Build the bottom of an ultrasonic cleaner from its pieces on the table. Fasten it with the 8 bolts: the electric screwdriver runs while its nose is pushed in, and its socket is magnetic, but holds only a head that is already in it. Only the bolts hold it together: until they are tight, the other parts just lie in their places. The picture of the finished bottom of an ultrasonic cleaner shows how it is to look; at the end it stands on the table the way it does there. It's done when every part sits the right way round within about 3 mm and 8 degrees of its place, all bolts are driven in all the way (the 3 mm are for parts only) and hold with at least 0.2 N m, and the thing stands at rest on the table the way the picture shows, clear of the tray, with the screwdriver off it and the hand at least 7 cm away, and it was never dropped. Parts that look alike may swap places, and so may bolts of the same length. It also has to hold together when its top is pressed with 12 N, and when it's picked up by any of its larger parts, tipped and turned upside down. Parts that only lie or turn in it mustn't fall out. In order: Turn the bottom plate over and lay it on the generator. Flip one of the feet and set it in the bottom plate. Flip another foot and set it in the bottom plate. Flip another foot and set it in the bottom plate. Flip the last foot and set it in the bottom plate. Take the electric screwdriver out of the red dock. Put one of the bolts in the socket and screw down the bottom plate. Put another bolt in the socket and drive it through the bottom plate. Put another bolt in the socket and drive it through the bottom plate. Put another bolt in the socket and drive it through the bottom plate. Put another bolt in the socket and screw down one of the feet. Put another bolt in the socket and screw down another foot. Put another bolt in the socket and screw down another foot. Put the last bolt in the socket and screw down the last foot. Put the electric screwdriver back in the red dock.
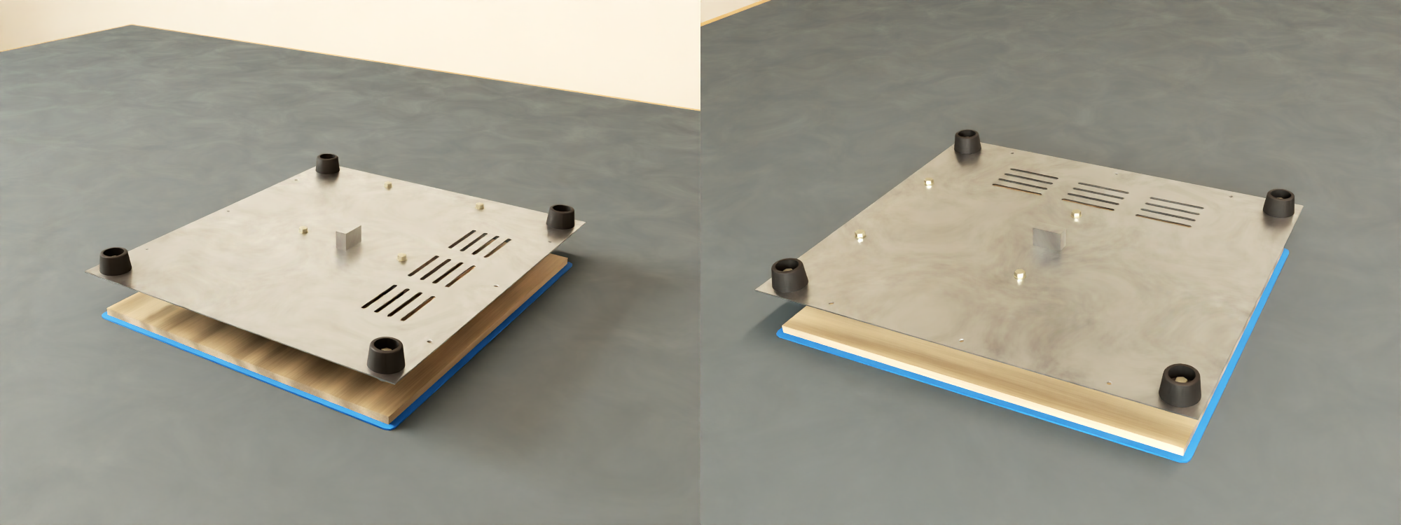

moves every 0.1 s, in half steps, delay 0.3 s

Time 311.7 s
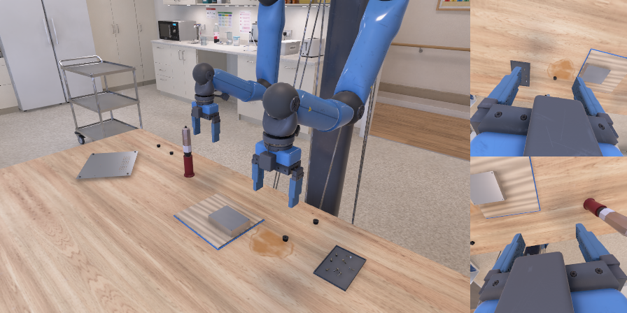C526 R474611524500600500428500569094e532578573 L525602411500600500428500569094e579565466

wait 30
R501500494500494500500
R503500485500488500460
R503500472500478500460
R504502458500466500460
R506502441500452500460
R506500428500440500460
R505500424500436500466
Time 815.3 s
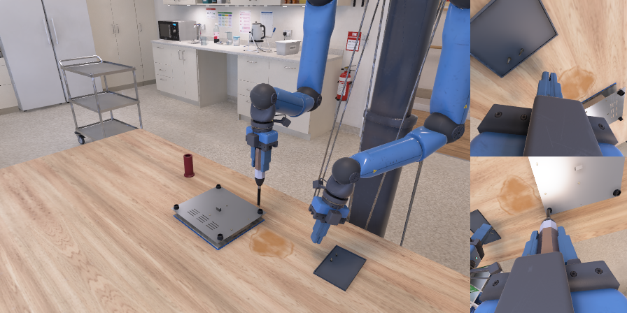C526 R521617475500600500438500578033e568578538 L557656436469595492405469505002e649577462

L446496532469558515500
L444498533464560516500
L447498533461558516500
L448498532460556514500
L448494532460554514500
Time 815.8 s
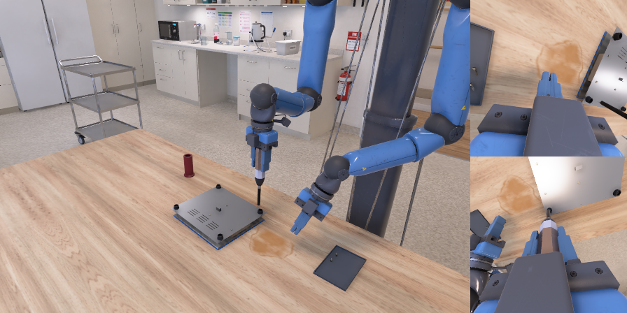C526 R521617475500600500438500578033e568578538 L543655445450586490430467564002e647578460

L457496530465546514500
L468496524469536513500
L479498515476524509500
L486498509485514504500
L493498504494508502500
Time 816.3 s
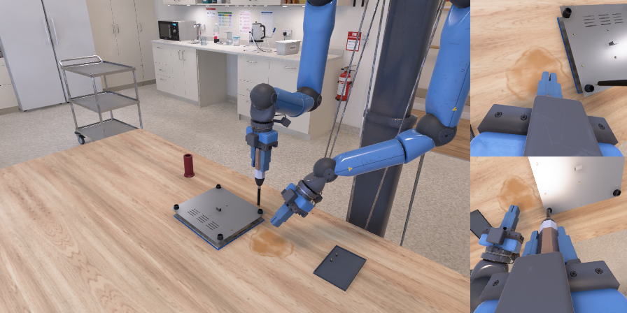C526 R521617475500600500438500578033e568578538 L530655453435575489471489595002e642578459

hold
L500500500500500500500
hold
hold
hold
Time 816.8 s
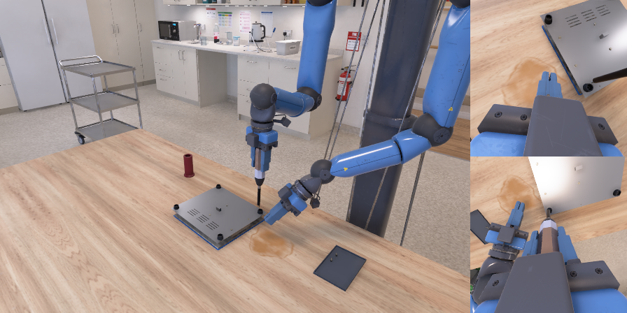C526 R521617475500600500438500578033e568578538 L526654455430571489485500599002e640578459

hold
hold
hold
hold
hold
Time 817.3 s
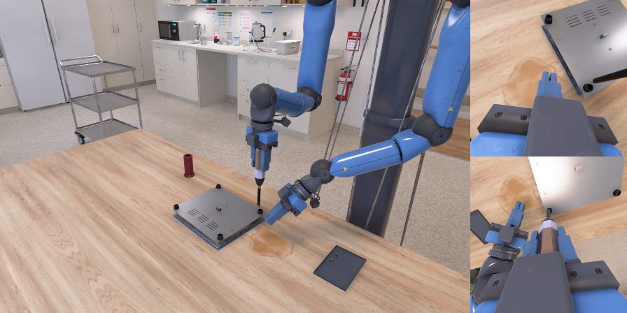C526 R521617475500600500438500578033e568578538 L526654455431571489484500599002e639578459

hold
hold
hold
hold
hold
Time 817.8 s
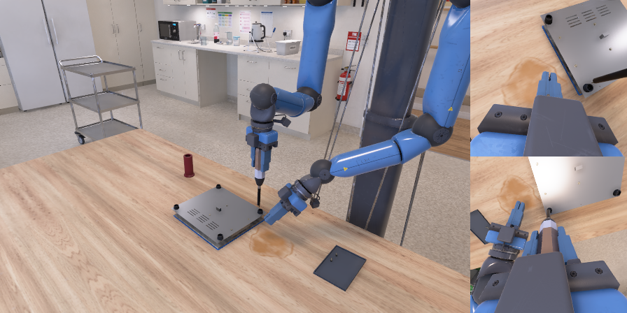C526 R521617475500600500438500578033e568578538 L526654455431571489484500599002e639578459

hold
hold
hold
hold
hold
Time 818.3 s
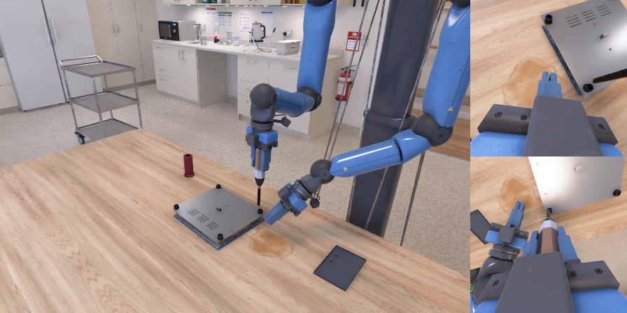C526 R521617475500600500438500578033e568578538 L526654455431571489484500599002e639578459

hold
hold
hold
hold
hold
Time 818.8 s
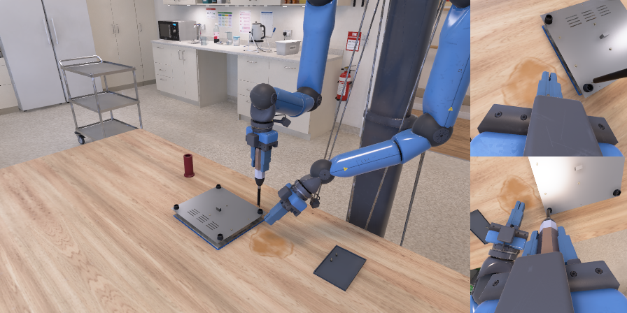C526 R521617475500600500438500578033e568578538 L526654455431571489484500599002e639578459

hold
hold
hold
hold
hold
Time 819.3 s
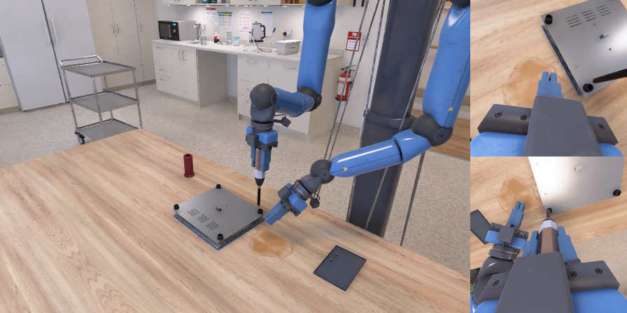C526 R521617475500600500438500578033e568578538 L526654455431571489484500599002e639578459

hold
hold
hold
hold
hold
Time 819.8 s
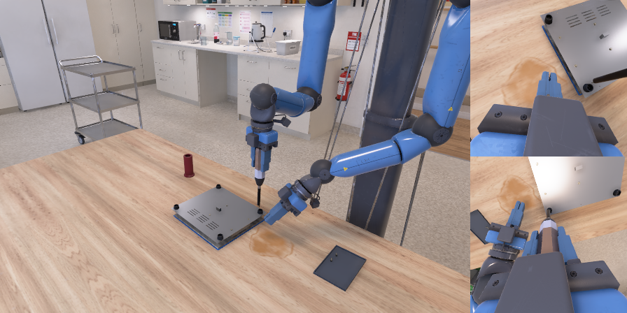C526 R521617475500600500438500578033e568578538 L526654455431571489484500599002e639578459

hold
hold
hold
hold
hold
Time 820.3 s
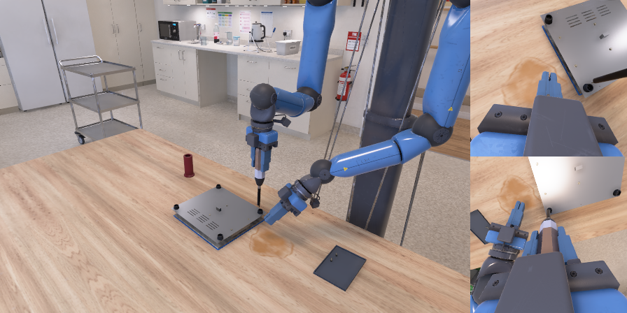C526 R521617475500600500438500578033e568578538 L526654455431571489484500599002e639578459

hold
hold
hold
hold
hold
